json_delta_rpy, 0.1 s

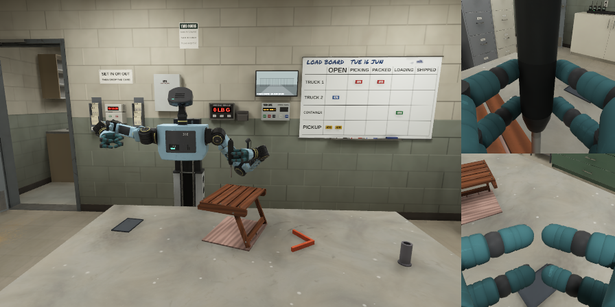R 443 -271 410, 66 67 -34, 71 -71 -1, 5, tips 19 -11 109, 19 10 109, -19 10 109, -19 -10 109. L 393 341 349, 62 -79 0, -79 -62 0, 21, tips 18 19 130, 19 -18 130, -19 -19 130, -19 18 129. Base. Camera 1825 425 625, -98 -6 -18, -6 100 0

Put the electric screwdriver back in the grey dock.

{"left": {"grip": 0.05, "middle": {"middle_x": -1.0, "middle_y": 0.6, "middle_z": -0.8}}}
